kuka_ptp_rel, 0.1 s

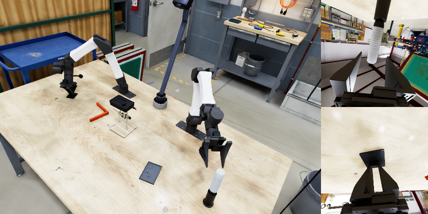R joints -37 20 103 48 72 -64, 359 -507 20, 29 16 -94, -47 88 1, 16. L joints -43 -16 136 -15 88 0, 367 578 186, 73 64 -25, -66 75 0, 66. Camera 1019 725 921, -65 -46 -60, -63 77 9

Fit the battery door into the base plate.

R: PTP_REL {A1 0.04, A2 -0.72, A3 -0.62, A4 0.78, A5 0.32, A6 2.04}
R: GRIP(11.6)
